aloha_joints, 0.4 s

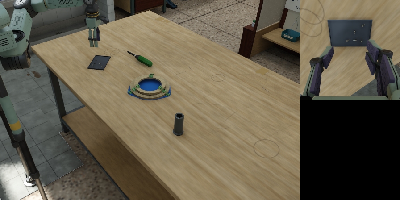R joints -64 104 76 108 72 98 3, 677 60 143, 0 0 -100, -76 -65 0, 65. Torso joints 571. Base. Camera -43 -1311 927, 49 61 -62, 78 -63 0
[-1.118, 1.823, 1.334, 1.882, 1.259, 1.710, 0.045, 0.54, 0.571, 0.000, 0.000, 0.000]

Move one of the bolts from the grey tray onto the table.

[-1.130, 1.804, 1.350, 1.911, 1.279, 1.693, 0.049, 0.43, 0.571, 0.000, 0.000, 0.000]
